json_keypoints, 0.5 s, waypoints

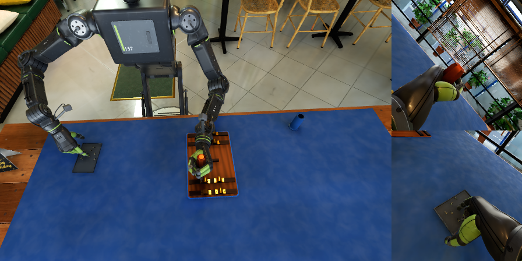R 413 -302 25, -22 17 -96, 90 41 -14, 53, tips 15 0 124, 15 93 125, 6 44 74, -10 40 66, -21 39 60. L 641 190 203, 68 -73 5, -72 -68 -12, 0, tips 35 -64 102, 20 -37 68, 6 -36 68, -9 -32 64, -22 -30 62. Base. Camera 860 225 824, -53 0 -85, 4 100 -2
{"right": {"points": [439.7, -322.7, 140.5, 379.6, -317.0, 30.4, 445.7, -287.2, 20.3], "thumb": [15.4, 0.4, 124.3], "index": [14.7, 93.3, 125.0], "middle": [6.5, 43.8, 74.1], "ring": [-9.9, 40.4, 65.8], "little": [-21.1, 39.4, 59.7]}, "left": {"points": [559.7, 278.1, 196.9, 634.2, 183.7, 201.7, 648.7, 197.3, 204.0], "thumb": [35.1, -64.0, 102.3], "index": [20.3, -37.5, 68.0], "middle": [5.5, -36.1, 68.0], "ring": [-8.9, -32.0, 64.0], "little": [-21.9, -30.3, 62.0]}, "base": [0.0, 0.0, 0.000]}

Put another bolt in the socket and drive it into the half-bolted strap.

{"right": {"points": [443.2, -318.8, 153.4, 393.8, -308.1, 41.4, 441.1, -286.7, 34.8], "thumb": [15.6, 14.5, 109.5], "index": [16.2, 77.2, 107.5], "middle": [6.4, 43.8, 74.2], "ring": [-9.9, 40.4, 65.5], "little": [-20.7, 39.7, 58.8]}, "left": {"points": [559.6, 278.1, 198.1, 634.1, 183.6, 202.2, 648.6, 197.2, 204.5], "thumb": [34.6, -65.7, 101.5], "index": [21.1, -46.6, 57.1], "middle": [5.2, -45.8, 58.2], "ring": [-10.9, -43.0, 53.0], "little": [-22.5, -40.2, 47.9]}, "base": [0.0, 0.1, 0.000]}
